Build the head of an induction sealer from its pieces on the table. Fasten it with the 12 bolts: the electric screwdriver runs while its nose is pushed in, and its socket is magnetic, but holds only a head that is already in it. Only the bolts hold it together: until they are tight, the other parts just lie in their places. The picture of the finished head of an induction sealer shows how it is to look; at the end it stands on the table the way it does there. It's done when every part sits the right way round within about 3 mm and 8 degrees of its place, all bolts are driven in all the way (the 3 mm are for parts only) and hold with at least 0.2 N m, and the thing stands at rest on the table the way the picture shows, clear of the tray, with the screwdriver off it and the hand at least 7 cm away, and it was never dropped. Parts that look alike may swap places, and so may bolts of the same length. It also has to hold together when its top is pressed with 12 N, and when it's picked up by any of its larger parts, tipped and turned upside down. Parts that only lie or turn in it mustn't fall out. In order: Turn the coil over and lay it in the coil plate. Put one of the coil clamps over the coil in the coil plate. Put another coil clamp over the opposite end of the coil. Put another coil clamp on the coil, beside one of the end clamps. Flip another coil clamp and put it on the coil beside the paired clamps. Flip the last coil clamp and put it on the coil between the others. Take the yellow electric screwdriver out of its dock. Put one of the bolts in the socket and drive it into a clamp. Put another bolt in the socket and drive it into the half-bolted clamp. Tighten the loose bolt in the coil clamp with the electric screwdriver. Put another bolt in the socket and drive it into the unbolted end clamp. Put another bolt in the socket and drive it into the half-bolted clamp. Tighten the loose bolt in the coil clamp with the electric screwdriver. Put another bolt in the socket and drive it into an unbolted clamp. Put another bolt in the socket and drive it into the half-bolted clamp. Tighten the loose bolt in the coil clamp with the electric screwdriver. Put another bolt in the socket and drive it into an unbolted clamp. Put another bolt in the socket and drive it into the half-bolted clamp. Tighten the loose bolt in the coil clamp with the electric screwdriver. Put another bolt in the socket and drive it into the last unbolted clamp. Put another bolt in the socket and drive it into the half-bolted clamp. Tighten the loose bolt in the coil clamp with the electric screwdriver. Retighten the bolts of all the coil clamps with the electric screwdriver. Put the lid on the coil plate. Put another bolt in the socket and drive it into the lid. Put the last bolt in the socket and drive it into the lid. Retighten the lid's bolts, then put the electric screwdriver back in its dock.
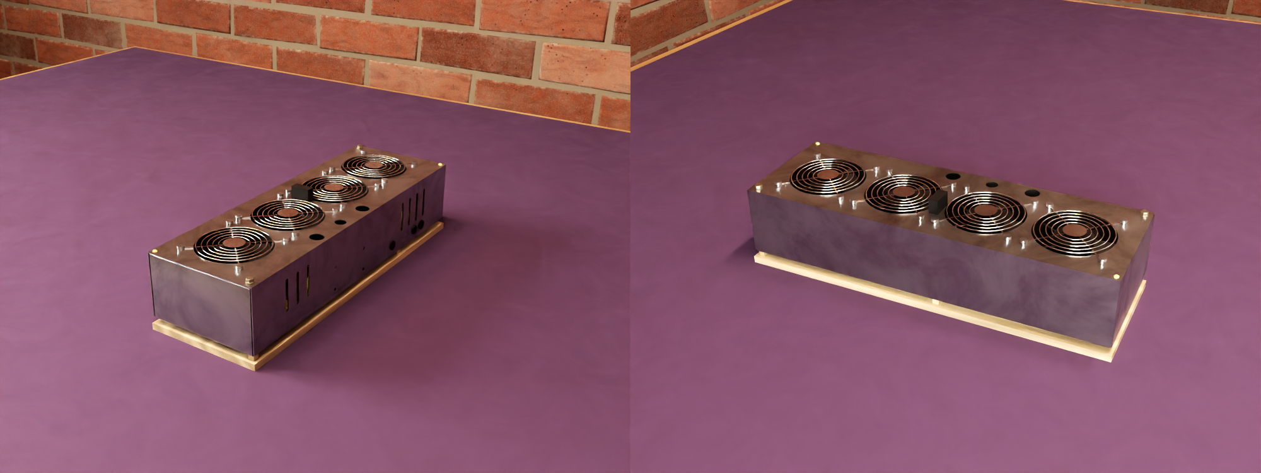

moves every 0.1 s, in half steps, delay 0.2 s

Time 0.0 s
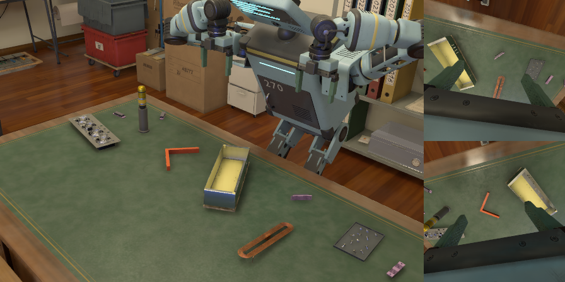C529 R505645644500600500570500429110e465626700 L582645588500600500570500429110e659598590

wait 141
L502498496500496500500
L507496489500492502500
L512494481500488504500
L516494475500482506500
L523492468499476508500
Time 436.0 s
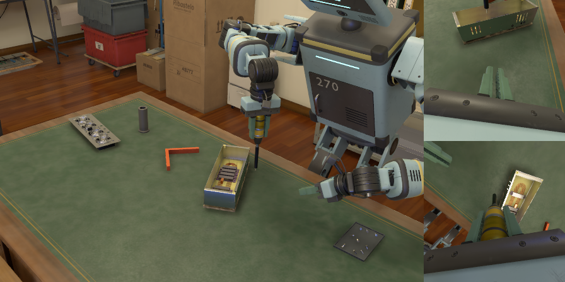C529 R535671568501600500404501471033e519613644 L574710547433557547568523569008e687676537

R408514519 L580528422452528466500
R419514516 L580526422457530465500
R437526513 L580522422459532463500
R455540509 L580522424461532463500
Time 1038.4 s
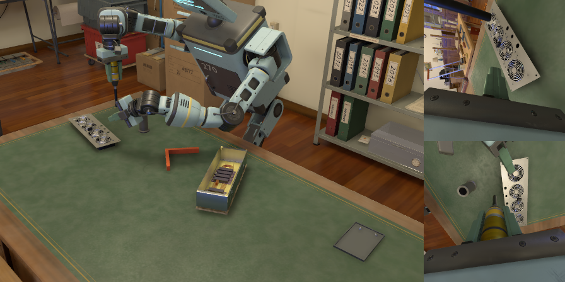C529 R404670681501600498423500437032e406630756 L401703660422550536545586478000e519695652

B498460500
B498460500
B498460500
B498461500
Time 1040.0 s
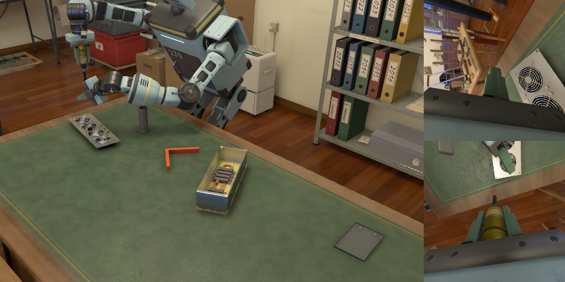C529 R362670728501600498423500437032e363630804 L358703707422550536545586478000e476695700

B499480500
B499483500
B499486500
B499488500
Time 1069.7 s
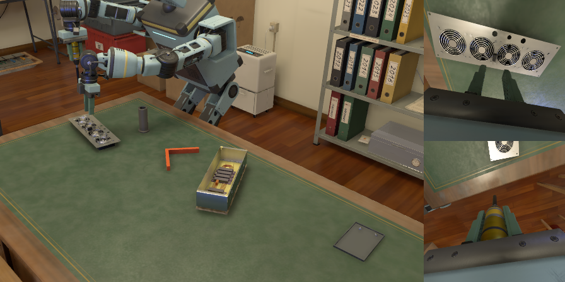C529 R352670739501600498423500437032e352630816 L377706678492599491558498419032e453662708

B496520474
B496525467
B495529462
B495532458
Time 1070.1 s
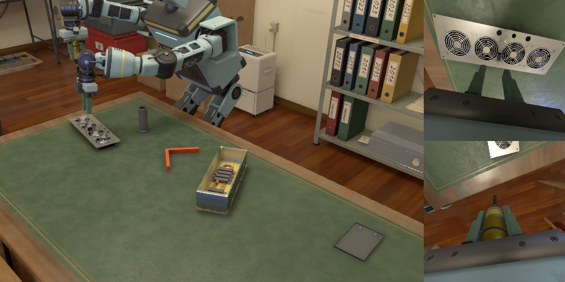C529 R352670742501600498419500441032e357630819 L373706680491599491554498416032e452662706

B494534455
B494536453
B494536453
B495536454
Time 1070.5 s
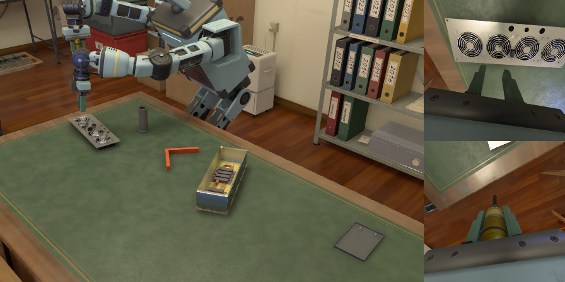C529 R353670751501600498412500453032e370630827 L365706686490599493542498409032e446662701

B495534455
B495532458
B495528462
B495524468
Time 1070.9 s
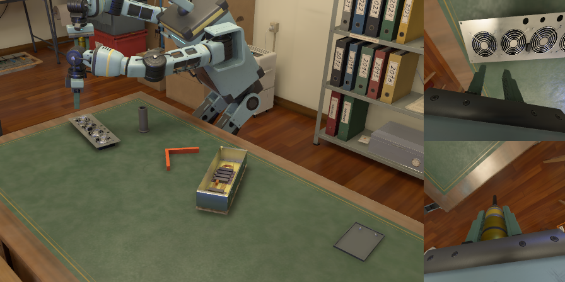C529 R355670758501600497407500464032e380630831 L359706692489599494530498405032e442662697

B496520474
B497515480
B499509487
B500504495
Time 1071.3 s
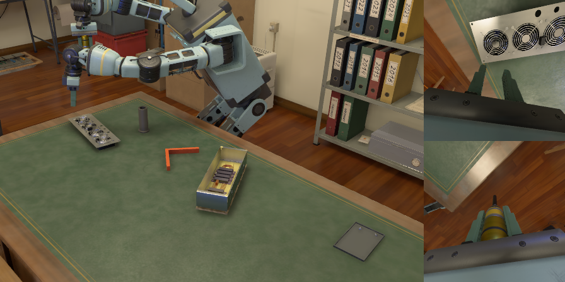C529 R358670764500600497404500474032e389630834 L355706698489599495520498402032e437662695

hold
hold
hold
hold
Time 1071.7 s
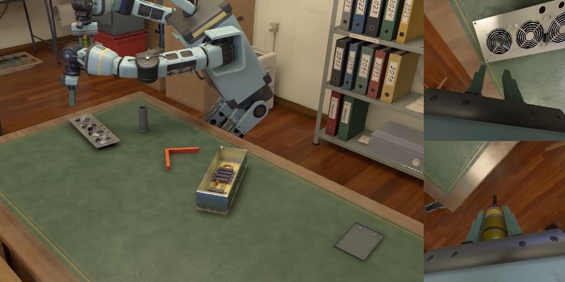C529 R358670765500600497403500476032e391630835 L354706700489599495518498402032e436662694

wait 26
L504500496500498500500
L513500491500494500500
L526500478500486500500
L539498465500478500500
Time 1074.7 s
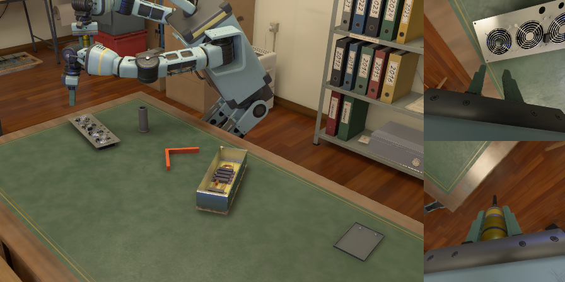C529 R358670765500600497403500476032e391630835 L354706699489599495519498402032e436662694

L552498452502470500500
L565500443502464500500
L565502443500462500500
L556502450500468498500
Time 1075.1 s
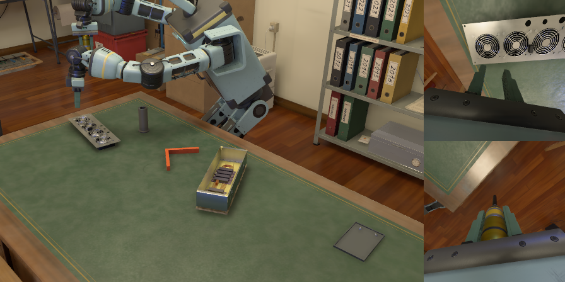C529 R358670765500600497403500476032e391630835 L362706692489599494534498406032e443666684

L541502461500476498500
L526500474500484500500
L515500487500492500500
hold
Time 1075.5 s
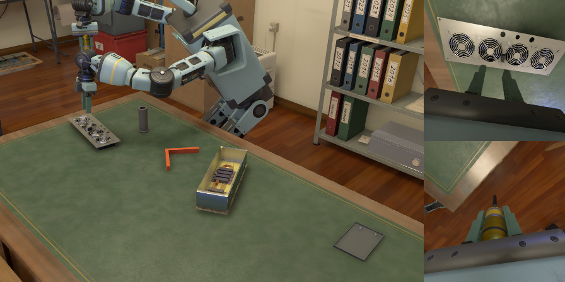C529 R358670765500600497403500476032e391630835 L374706680491599491556498417032e453670672

hold
hold
hold
hold
hold
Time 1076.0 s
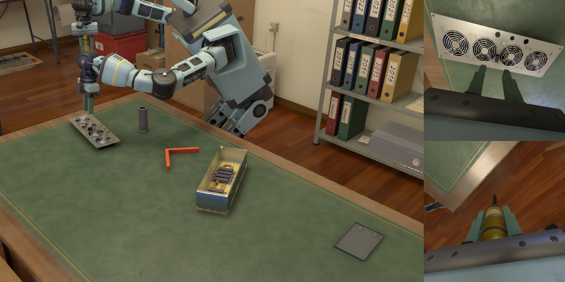C529 R358670765500600497403500476032e391630835 L376706679492599491558498419032e454670671

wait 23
L500500500500500500494
L500514494506500494500
L501534488513498487500e489500511
L501550486513498487500
L499554490509500491500
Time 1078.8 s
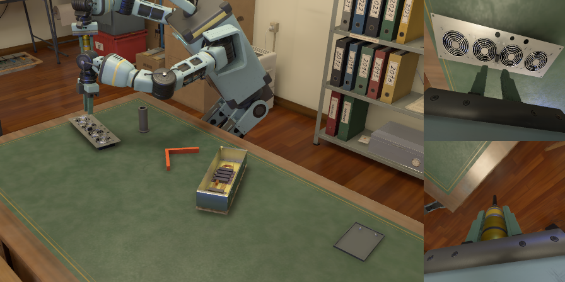C529 R358670765500600497403500476032e391630835 L376707679493600493558498418026e454670672

L500554496
L502546498
L504536498500498500500
L500524498
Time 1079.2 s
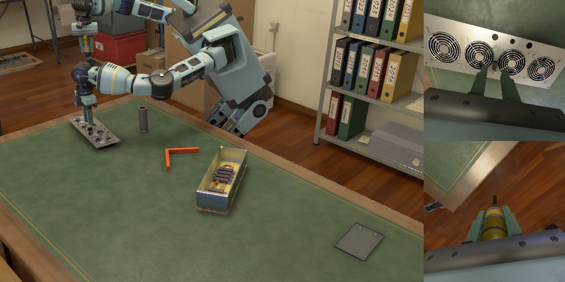C529 R358670765500600497403500476032e391630835 L375720677501600500558500419026e452674674

L500514500
hold
hold
L500500500500500500474
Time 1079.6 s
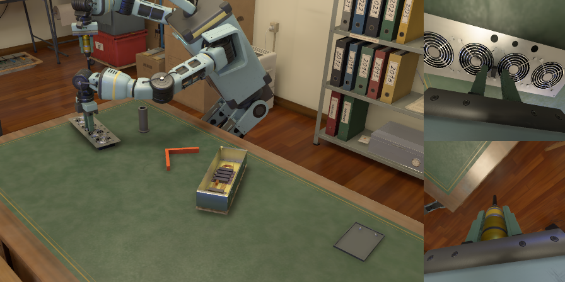C529 R358670765500600497403500476032e391630835 L376724677501600500559500419026e452676675

hold
hold
hold
hold
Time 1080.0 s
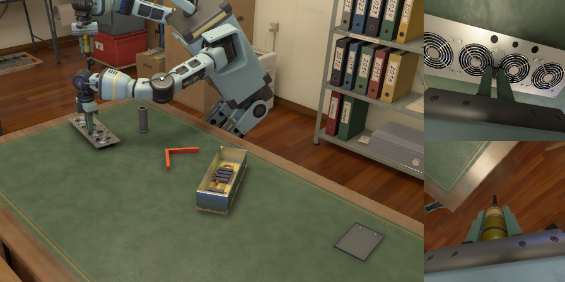C529 R358670765500600497403500476032e391630835 L376724677501600500559500419008e452676675

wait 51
L500498498
L500488498
L500474498
L502454500
L506440498
L513436491
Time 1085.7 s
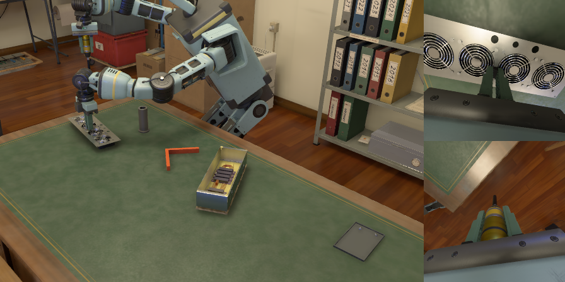C529 R358670765500600497403500476032e391630835 L376722676501600500559499419008e452675675

L521438484e516472477
L530436480
L536430477e528464470
L534434479e528458470
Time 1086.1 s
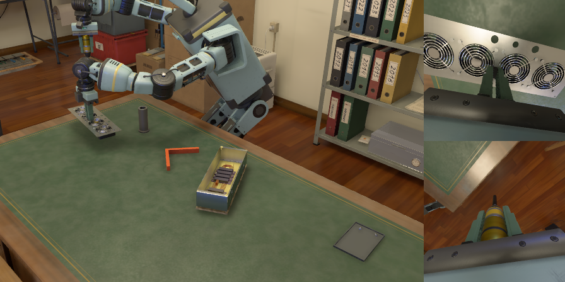C529 R358670765500600497403500476032e391630835 L379708674501600500559500419008e455668670

L530444480e526458476
L521460486
L511472491e511476491
L506490496
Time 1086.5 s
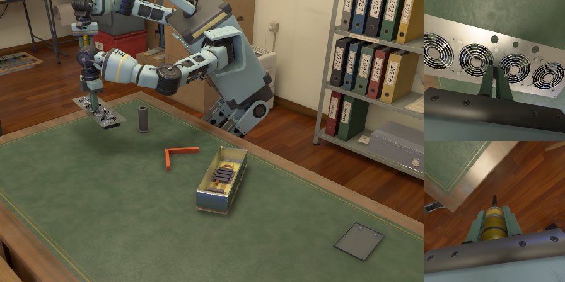C529 R358670765501600498403500476032e391630835 L385697670501600500559500419008e459662665

L502494498
hold
hold
hold
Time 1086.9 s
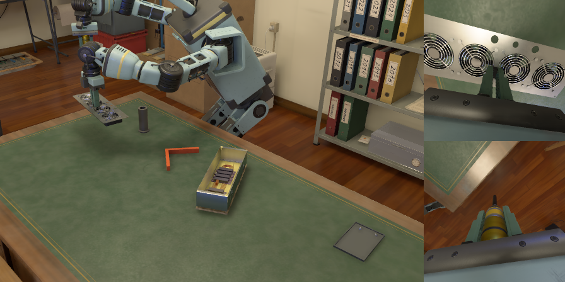C529 R358670765500600497403500476032e391630835 L387693668501600500559500419008e461659664

B500501501
B498505507
B495513517
B492521528
B490527536
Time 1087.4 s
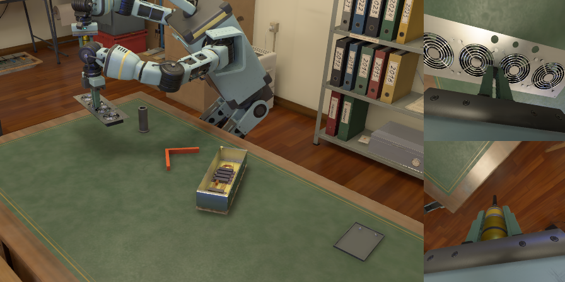C529 R359670763501600497403500475032e391630833 L389693666501600500560499420008e462659663

B489530540
B488530540
B489528538
B491524533
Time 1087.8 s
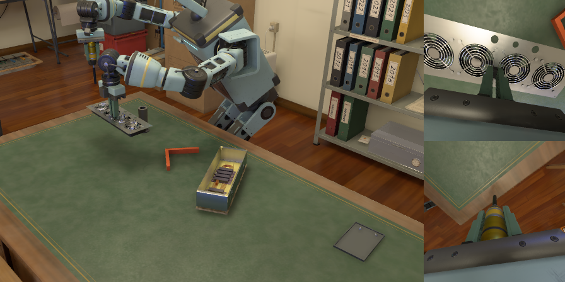C529 R374670733501600498407500463032e398630806 L416694641501600500570500428008e490659647

B493518524
B496510514
B499505506
B499506508
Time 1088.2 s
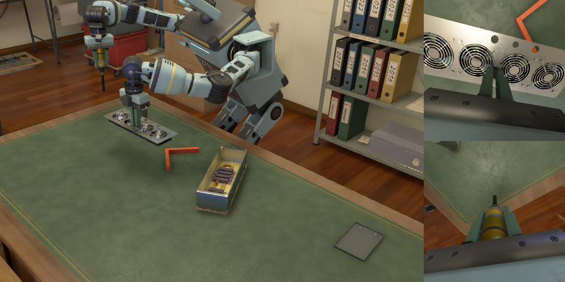C529 R386670716501600498410500456032e403630791 L435694627500600501575500434008e508659639

B498513517
B497522528
B497529535
B496532539
